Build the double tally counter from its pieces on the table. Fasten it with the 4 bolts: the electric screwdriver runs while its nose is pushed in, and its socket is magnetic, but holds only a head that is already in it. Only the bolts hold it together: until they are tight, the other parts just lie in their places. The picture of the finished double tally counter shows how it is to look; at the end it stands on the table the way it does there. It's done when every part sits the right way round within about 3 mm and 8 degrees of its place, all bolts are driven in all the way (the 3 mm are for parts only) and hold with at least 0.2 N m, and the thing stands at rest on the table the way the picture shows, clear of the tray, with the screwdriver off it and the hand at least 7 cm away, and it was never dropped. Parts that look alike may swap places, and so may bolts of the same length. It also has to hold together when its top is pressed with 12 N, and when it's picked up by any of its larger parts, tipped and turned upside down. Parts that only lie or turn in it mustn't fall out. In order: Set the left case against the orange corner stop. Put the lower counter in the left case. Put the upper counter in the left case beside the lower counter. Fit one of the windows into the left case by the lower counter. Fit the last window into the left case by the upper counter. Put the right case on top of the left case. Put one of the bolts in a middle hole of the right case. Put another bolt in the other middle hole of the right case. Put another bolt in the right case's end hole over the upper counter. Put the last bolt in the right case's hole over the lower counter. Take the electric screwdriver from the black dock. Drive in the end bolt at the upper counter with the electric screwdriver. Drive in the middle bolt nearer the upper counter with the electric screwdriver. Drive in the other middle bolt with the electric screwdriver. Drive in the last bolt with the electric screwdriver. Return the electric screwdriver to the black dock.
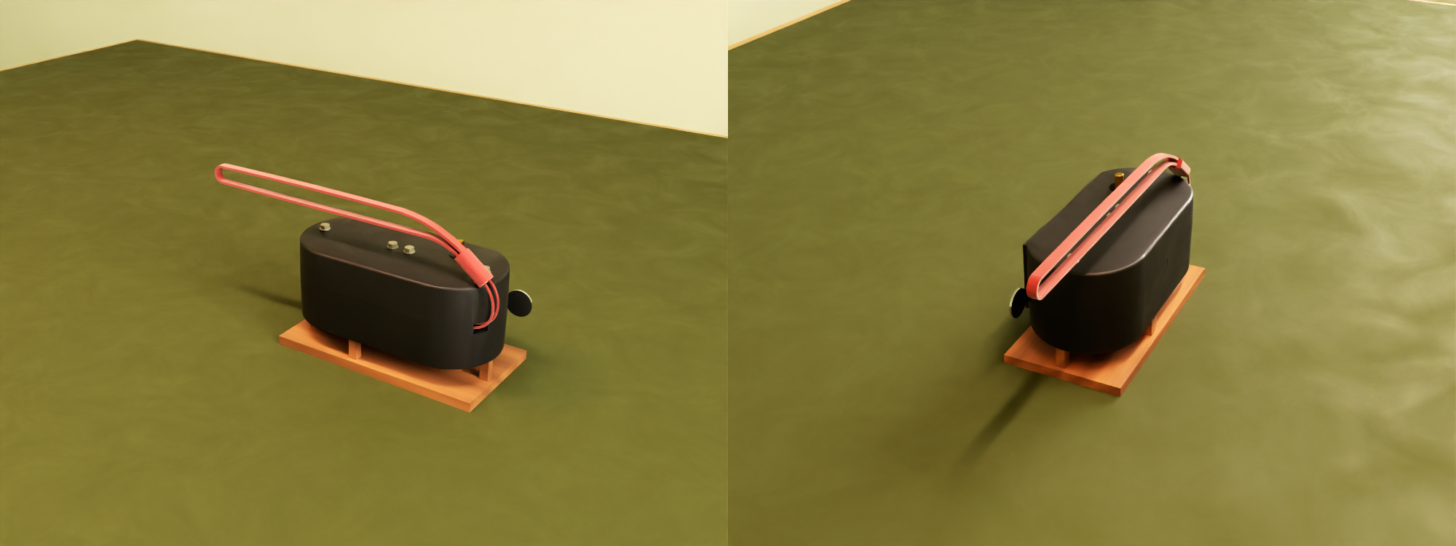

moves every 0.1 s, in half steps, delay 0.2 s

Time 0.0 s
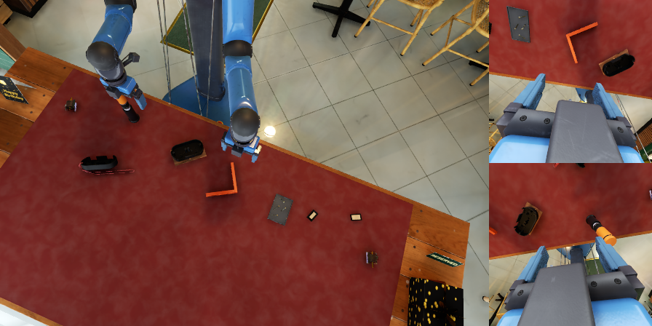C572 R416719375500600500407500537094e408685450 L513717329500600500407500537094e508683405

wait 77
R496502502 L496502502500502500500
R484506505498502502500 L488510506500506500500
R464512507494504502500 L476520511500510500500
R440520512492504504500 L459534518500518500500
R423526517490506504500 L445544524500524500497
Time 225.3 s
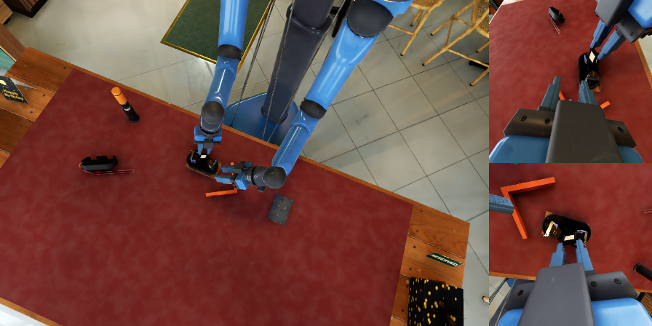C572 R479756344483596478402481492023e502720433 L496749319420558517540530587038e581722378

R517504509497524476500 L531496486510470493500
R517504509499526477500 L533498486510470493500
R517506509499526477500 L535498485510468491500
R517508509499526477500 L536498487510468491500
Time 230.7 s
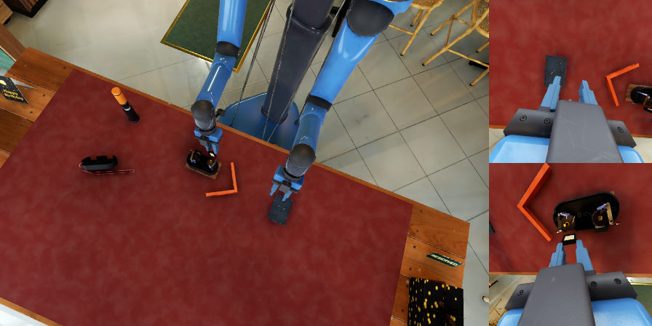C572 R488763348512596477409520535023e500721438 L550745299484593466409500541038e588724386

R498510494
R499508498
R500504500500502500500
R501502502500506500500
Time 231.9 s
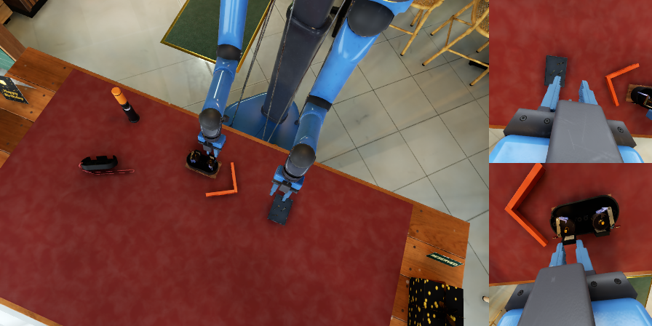C572 R488767346499599485407505537023e501720433 L550746299484593466409500541038e588724386

hold
R500500500
hold
hold
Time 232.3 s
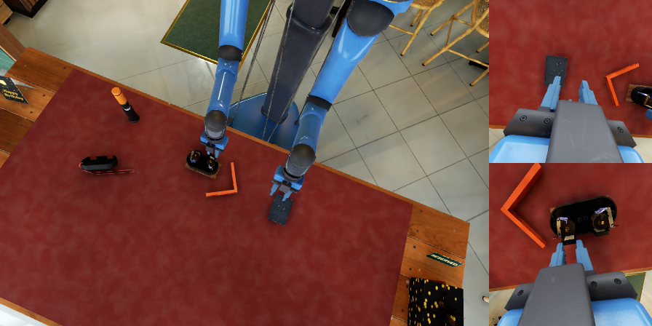C572 R488767346494599487407500537023e502720432 L550745299484593466409500541038e588724386

R500502500502500499500
R500504500
R502506499504500499500
R502510499506500498500
R500514500
R499514502
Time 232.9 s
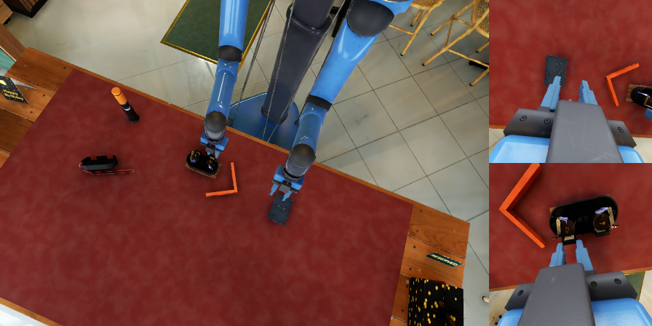C572 R488768346495599488407500537023e502719431 L550745299484593466409500541038e588724386

R499510502
R500508500
R500506500
R500504500
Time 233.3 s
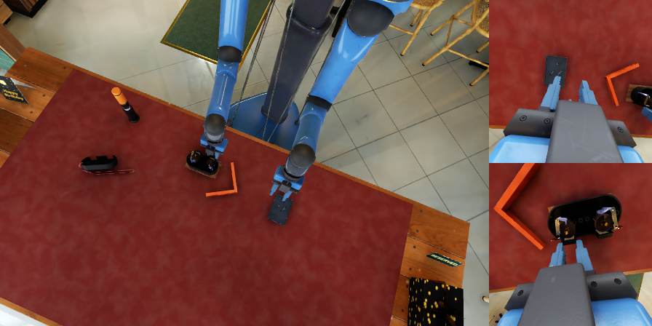C572 R488770346495599490407500537023e502719431 L550746299484593466409500541038e588724386

hold
hold
hold
hold
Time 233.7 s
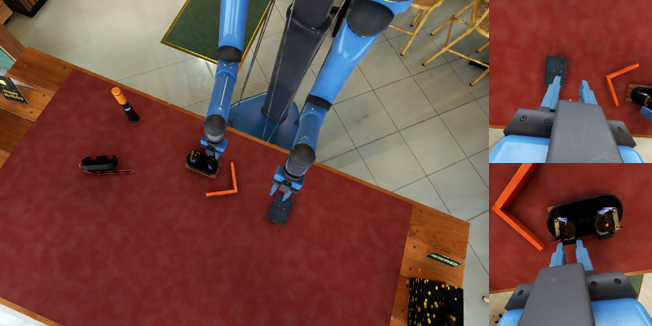C572 R488771346495599490407499537023e502719431 L550745299484593466409500541038e588724386

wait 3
R500502500
hold
R500504500
hold
R498504501
hold
R498502501500500500514
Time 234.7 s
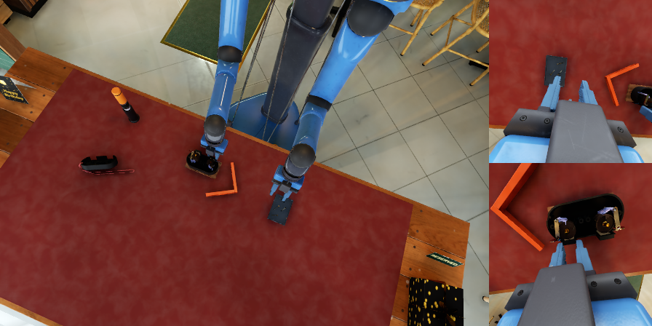C572 R488772346495599490407499537023e502719431 L550745299484593466409500541038e588724386

R500500500500500500511
hold
hold
R500500500
hold
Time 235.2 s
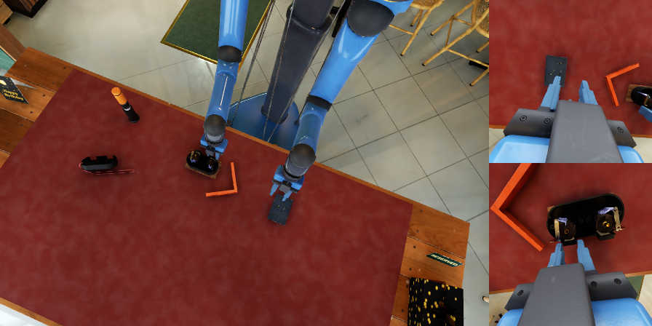C572 R488772346496599489407500537034e502719431 L550746299484593466409500541038e588724386

hold
hold
hold
hold
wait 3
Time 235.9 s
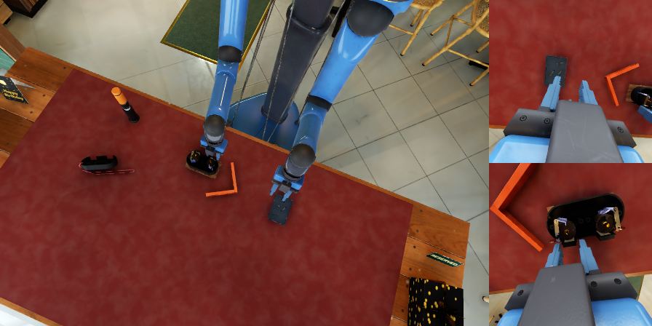C572 R488772346496599490407500537034e502719431 L550745299484593466409500541038e588724386

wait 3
R500496500
R501490502
R501480502
R503474503500500500504
R503464503
R504460505500500500506
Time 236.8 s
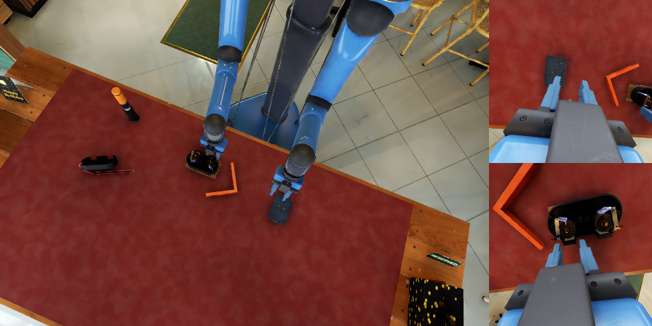C572 R488770346496599490407500537034e502719431 L550746299484593466409500541038e588724386

R501468504
R501480504
R501490502
hold
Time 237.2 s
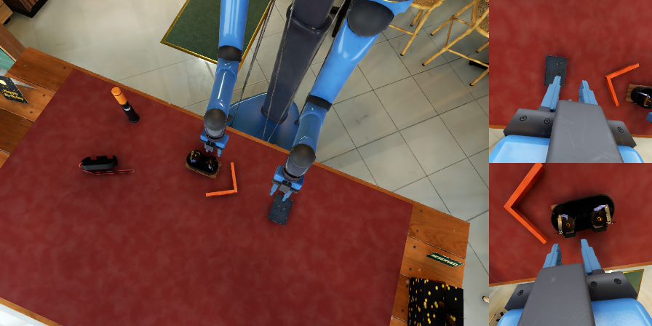C572 R489762347496599489407500537040e502719431 L550745299484593466409500541038e588724386

hold
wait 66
R498498501500502500503
R491498498499506498500
R480496498494512495495
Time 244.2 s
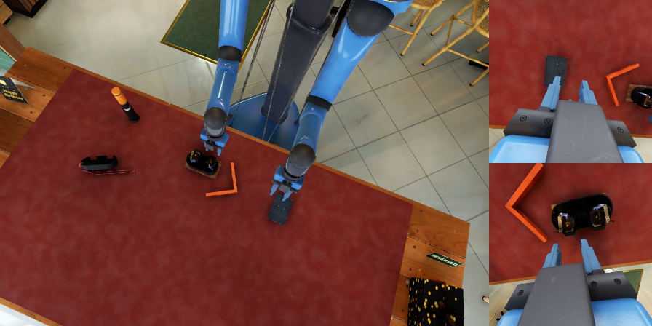C572 R489761347496599489407500537040e502719431 L550745299484593466409500541038e588724386

R468494499491520490500
R460494499488524489489
R455492497488526487500
R453492497488528487497
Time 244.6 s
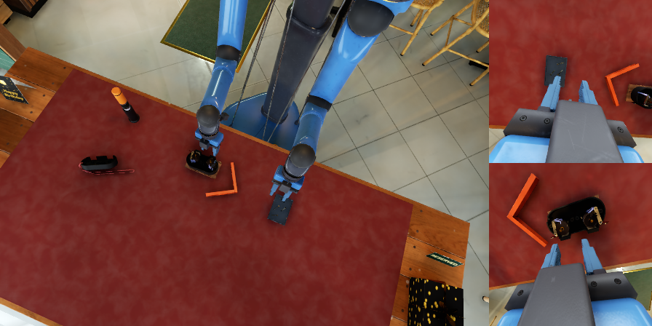C572 R484760347499599485412507547038e500719432 L550746299484593466409500541038e588724386

R451490496488528487500
R453490495488528487497
R453488495486528488500
R453490495486528488496
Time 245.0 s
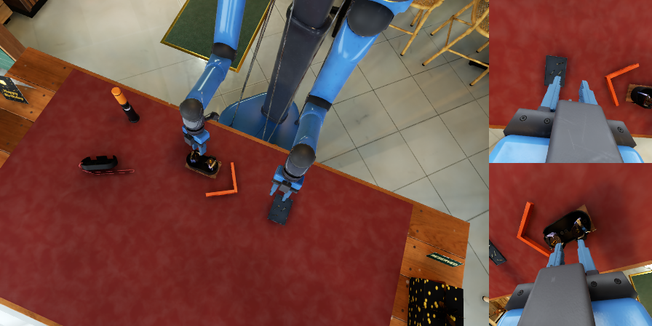C572 R473758346505597475425520563026e496720434 L550745299484593466409500541038e588724386

R451490496488528487500
R450488494488528487497
R452490494486528488500
R454492493486528488500
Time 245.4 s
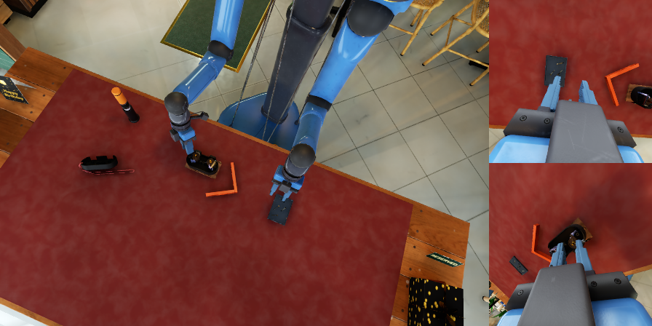C572 R463756345508593464443534575019e493720435 L550745299484593466409500541038e588724386

R453492495487528485500
R451490496487528485497
R451488496488528487507
R453488495488528489500
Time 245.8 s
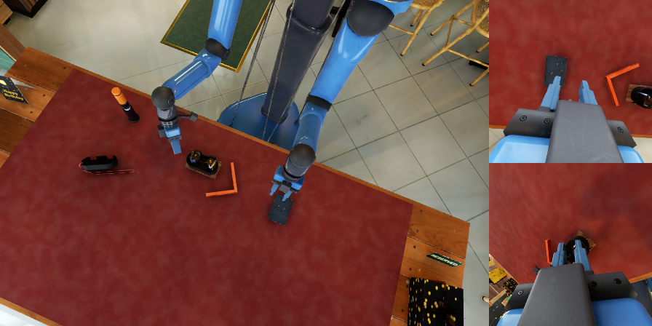C572 R452754343509588453465547581016e489719436 L550745299484593466409500541038e588724386

R455490497488528489500
R464492498489522491500
R474494497492516494500
R487496498494510495500
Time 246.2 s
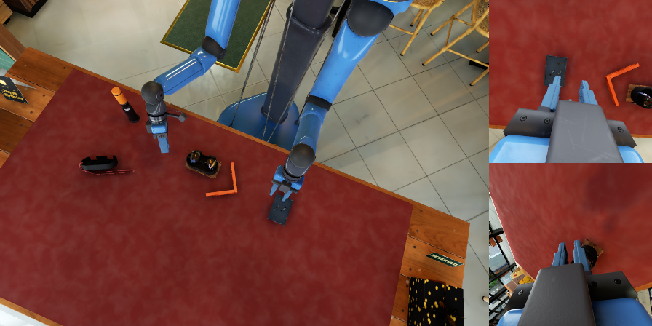C572 R442752342506582444487557581016e486719437 L550746299484593466409500541038e588724386

R494498500
hold
hold
hold
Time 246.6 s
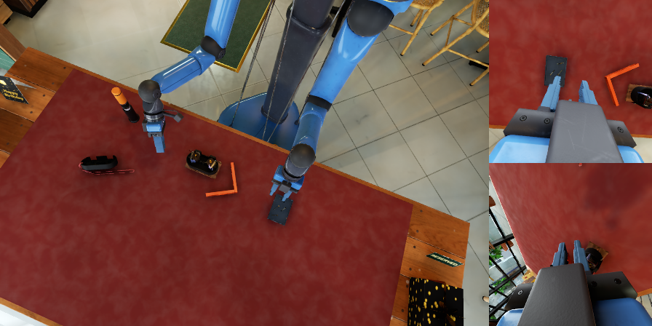C572 R439752342505580441493560580016e485719438 L550745299484593466409500541038e588724386

hold
B501499500
B506494500
B512486500
B518479500
B523473500
B527468500
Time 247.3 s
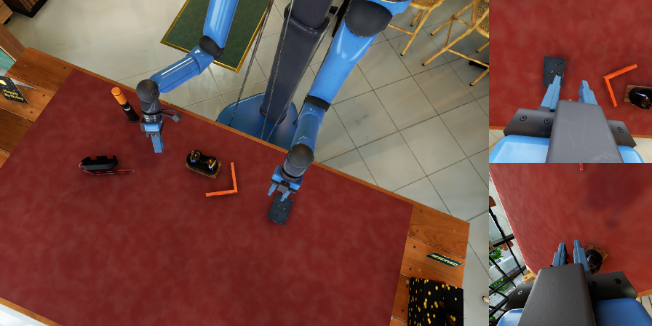C572 R436751342504580441493560580016e482719438 L547745299484593466409499541038e584724386

B530465500
B533463500
B534461500
B533461499
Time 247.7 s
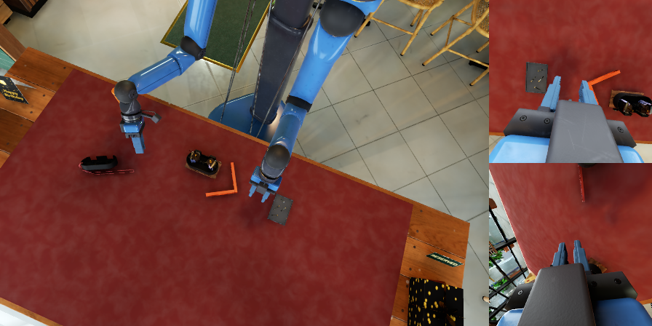C572 R417752340505580441493560580016e464719436 L528745297484593466409500541038e566724384

B532462499
B530465500
B527469500
B522474500
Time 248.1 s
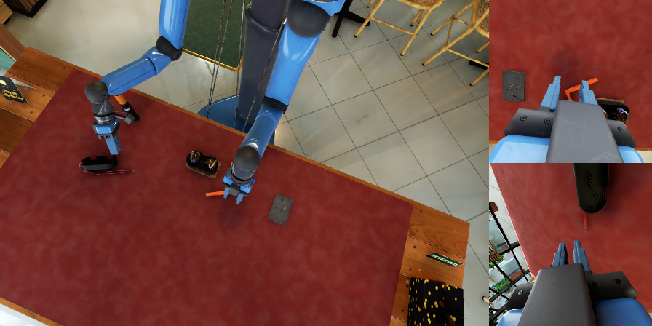C572 R394752338505580441493559580016e441719434 L505746295484593466409500541038e543724382

B517480500
B511488500
B505495500
hold
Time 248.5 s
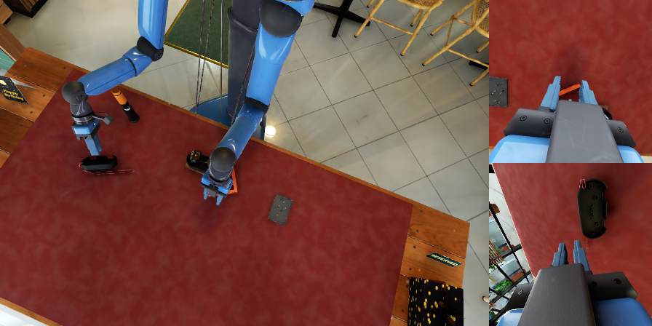C572 R378752337505580441494560580016e426719433 L489746294485593466409500541038e528724381

hold
hold
hold
hold
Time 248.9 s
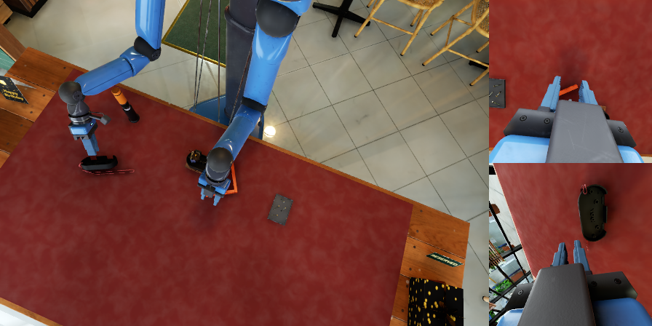C572 R377751337505580441493560580016e424719433 L488745294484593466409500541038e526724381

hold
hold
hold
hold
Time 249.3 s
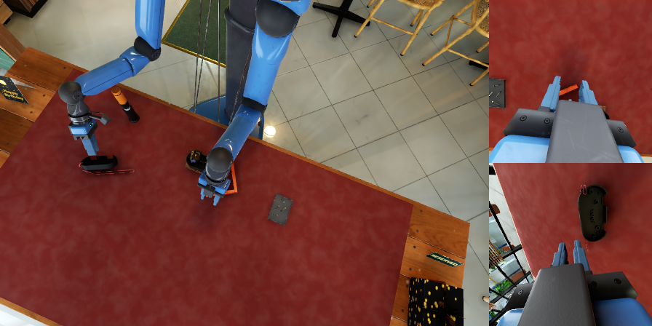C572 R377752337505580441493560580016e424719433 L488746294485593466409500541038e526724381

hold
hold
R500506500
R501516502
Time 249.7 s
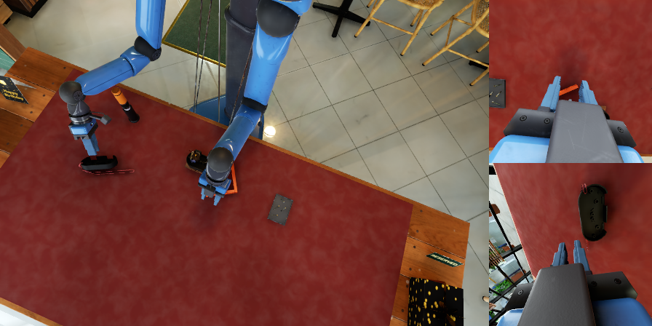C572 R377751337505580441493560580016e424719433 L488745294484593466409500541038e526724381

R501532504
R501548504
R501548504
R499538504
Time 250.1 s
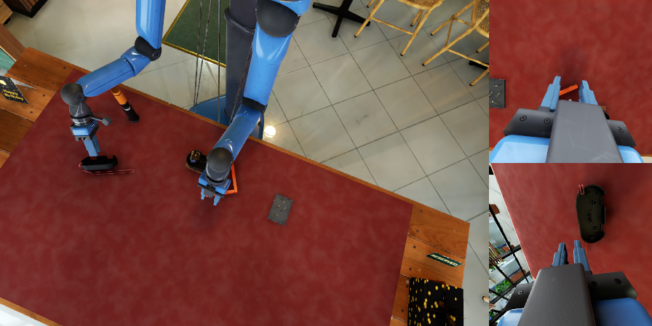C572 R377756337505580441493559580016e424719434 L488746294484593466409500541038e526724381

R499522502
R501508502
hold
hold
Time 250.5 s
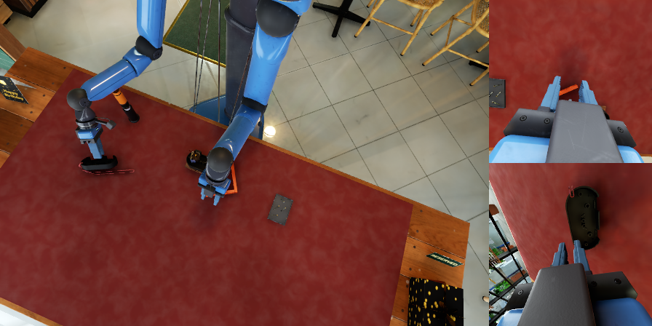C572 R377763338504580440493560580016e425720434 L488745294484593466409500541038e526724381

hold
hold
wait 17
R502512499
R501518496
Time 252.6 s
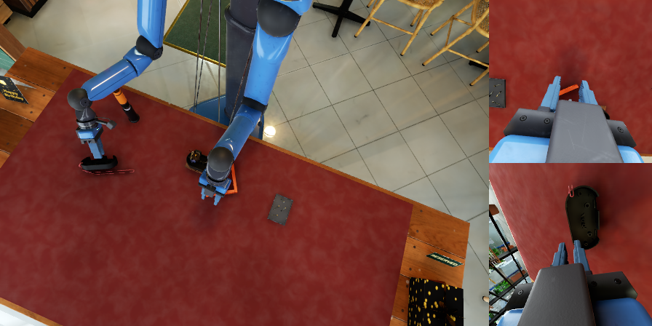C572 R377763338504580440493560580016e425720434 L488745294484593466409500541038e526724381

R501532489501498498500
R504548484
R495504497502500499500
hold
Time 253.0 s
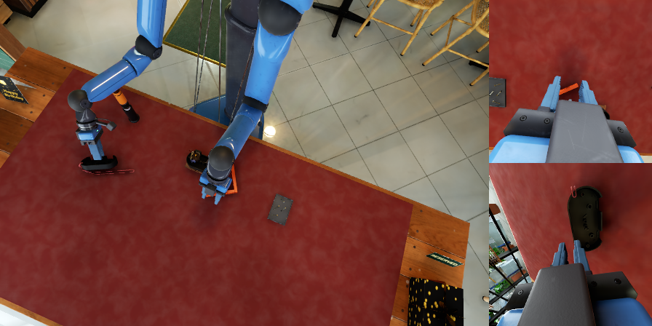C572 R377764336504579439492561579016e424719433 L489745295484593466409499541038e526724381

hold
hold
hold
hold
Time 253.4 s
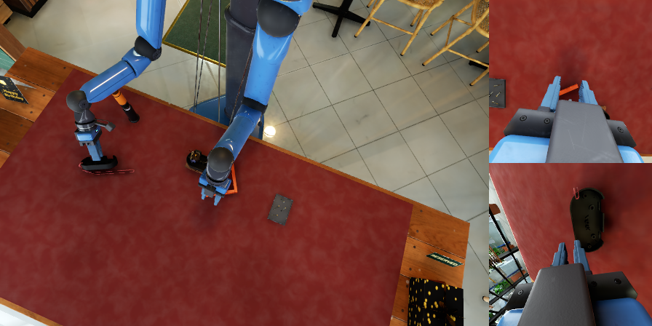C572 R376763335504580439492561579016e424719433 L488745294484593466409499541038e526724381

hold
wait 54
R501508502499500498484
R499504502
R499500504502500499500
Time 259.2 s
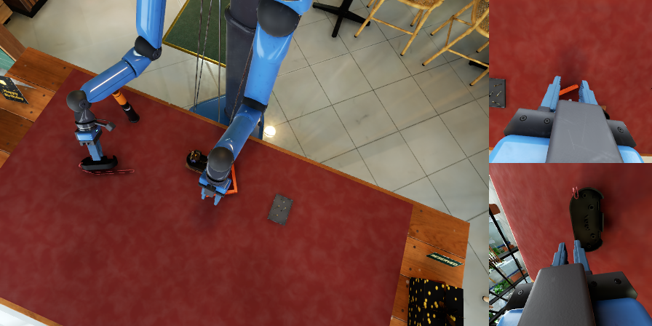C572 R377763336504580440492561579016e424719433 L488745294484593466409499541038e526724381

R499488502
R500472500
R501458502
R503452503
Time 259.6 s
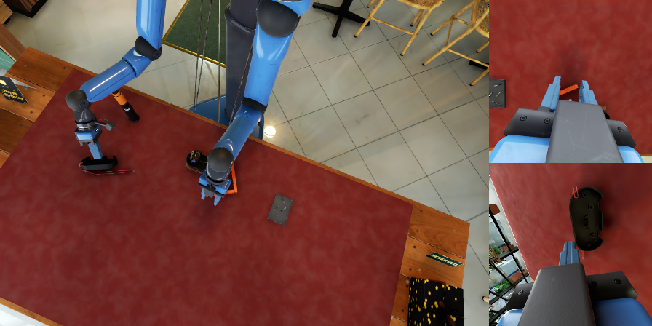C572 R377762336504580440493560579000e424719433 L488746294484593466409500541038e526724381

R501450502
R500456500
R498468499
R498482499
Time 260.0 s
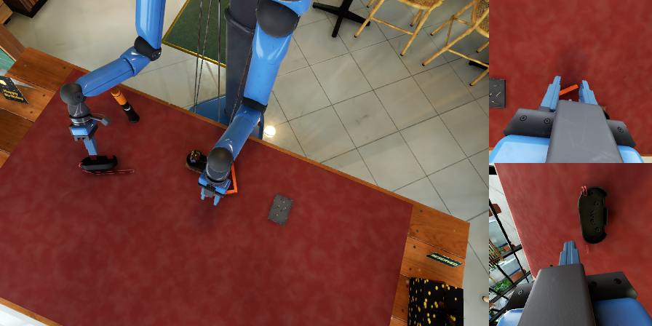C572 R377752336504580440492560579000e424719433 L488745294484593466409500541038e526724381

R500492500
hold
hold
hold
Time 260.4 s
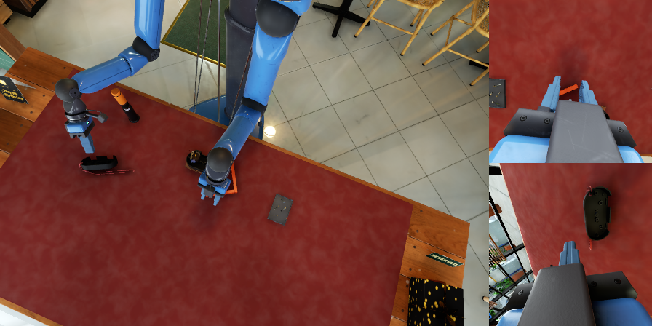C572 R376747336504580440493560579000e423718432 L488745294484593466409500541038e526724381

hold
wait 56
L498502501501502502500
L494508500504504505503
L490514501509510510500
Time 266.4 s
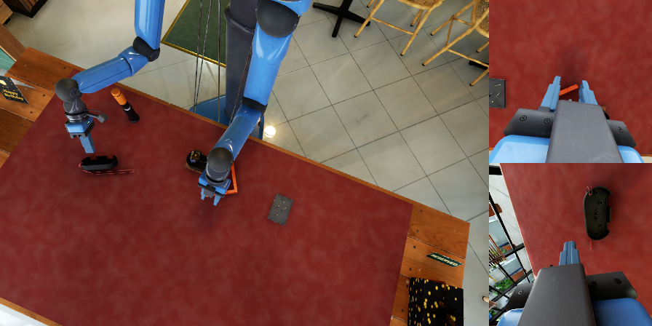C572 R376747336504580440493560579000e423718432 L488745294484593466409500541038e526724381

L485520500513514515500
R500500500 L483524499514516519500
L482526501517518520503
L480526504517520522494
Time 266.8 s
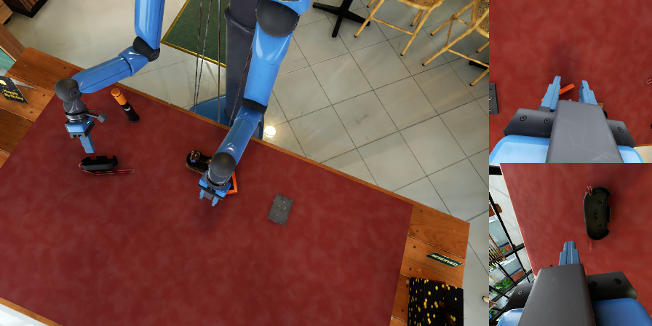C572 R376747336504580440493560579000e423718432 L486749294476593474412490547038e526724379

L480526504517518520500
L480524504517518520500
L480524504517518520504
L482524501517518520500
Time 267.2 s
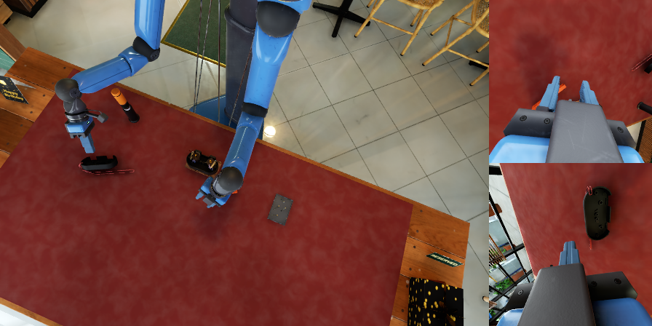C572 R376747336504580440493560579000e423718432 L481755294459590490423471556040e526723375

L482524503517518520500
L482522501515518521500
L482522501515518521500
L482522503517518520503
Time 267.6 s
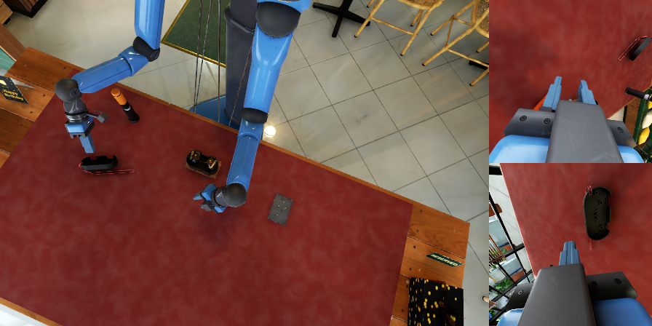C572 R376747336504580440493560579000e423718432 L477760295445583508437452561034e526721368

L484522503517518520500
L484522503517518520500
L484522503517518520500
L485520500514518519496
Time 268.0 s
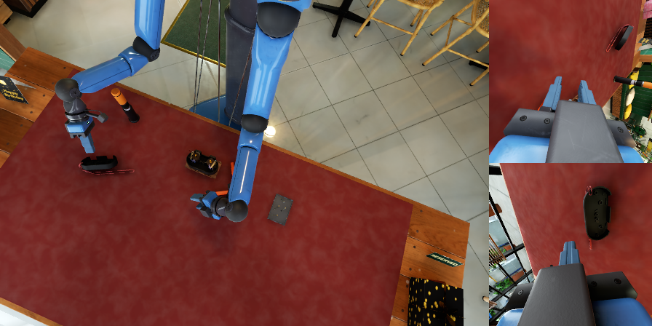C572 R376747336504580440493560579000e423718432 L473765296435571526455436562034e526717359

L488518502513516517500
L492512502510512514500
L494508502507508508500
hold
